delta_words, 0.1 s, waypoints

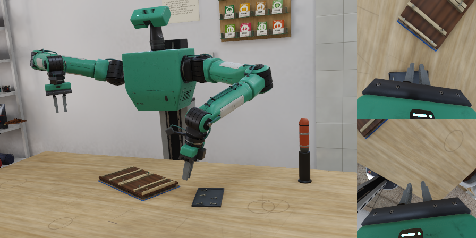R -554 255 1713, 0 100 0, -94 1 -33, 24. L -6 454 1274, -26 96 13, 39 -1 92, 13. Base. Camera 528, -1 19 98, 100 8 0

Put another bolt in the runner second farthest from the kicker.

R left 1 tipaway 0 L right 88 down 24 near 50 tipaway 6 ccw 10 tipleft 20 B500500500
